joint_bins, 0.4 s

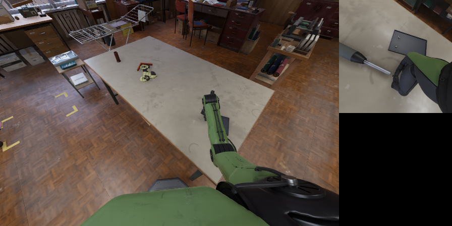R joints 26 12 76 -98 127, 570 -292 773, 45 28 -85, -50 -71 -50, 0, tips 18 41 106, 19 53 107, 7 45 64, -10 43 57. Torso joints 702. Base. Head -5 54. Camera 123 -7 1448, 59 -5 -81, -9 -100 0

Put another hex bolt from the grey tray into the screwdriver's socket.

129 128 126 129 129 0 128 128 128 128 128 128 128 128 128 128 128 128 128 128 128 128 128 128
